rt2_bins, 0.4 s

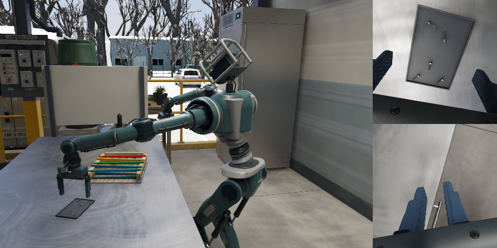R 637 -156 917, 36 -10 -93, -22 -97 1, 24. L 353 719 838, 0 0 -100, 89 46 0, 110. Base. Camera -654 1276 1387, 59 -78 -22, -80 -60 1

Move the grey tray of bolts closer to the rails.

0 128 128 128 128 128 128 199 131 126 120 128 128 126 0 128 128 128
